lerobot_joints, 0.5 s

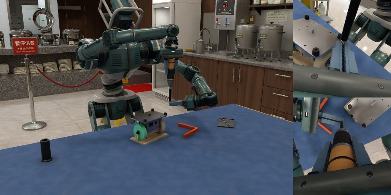R joints 109 -6 -89 69 -72 96 90, 433 105 341, 0 0 -100, -26 -97 0, 37. L joints 62 26 -74 50 -38 108 -109, 438 111 169, -69 -70 -19, -71 71 0, 3. Torso joints 398. Base. Camera 1632 -723 590, -84 48 -26, 50 87 -1
{"right_j1.pos": 108.7, "right_j2.pos": -5.8, "right_j3.pos": -88.7, "right_j4.pos": 68.6, "right_j5.pos": -72.5, "right_j6.pos": 96.2, "right_j7.pos": 90.5, "right_grip.pos": 34, "left_j1.pos": 62.5, "left_j2.pos": 26.3, "left_j3.pos": -74.3, "left_j4.pos": 49.7, "left_j5.pos": -37.5, "left_j6.pos": 108.5, "left_j7.pos": -108.6, "left_grip.pos": 3, "t1.pos": 398.2, "forward.pos": 0.0, "left.pos": 0.0, "turn_left.pos": 0.0}

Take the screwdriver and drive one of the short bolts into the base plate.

{"right_j1.pos": 108.0, "right_j2.pos": -5.5, "right_j3.pos": -89.2, "right_j4.pos": 69.6, "right_j5.pos": -72.9, "right_j6.pos": 95.4, "right_j7.pos": 90.9, "right_grip.pos": 28, "left_j1.pos": 62.5, "left_j2.pos": 26.4, "left_j3.pos": -74.3, "left_j4.pos": 49.9, "left_j5.pos": -37.4, "left_j6.pos": 108.4, "left_j7.pos": -108.5, "left_grip.pos": 3, "t1.pos": 398.3, "forward.pos": -0.2, "left.pos": 0.1, "turn_left.pos": 0.0}
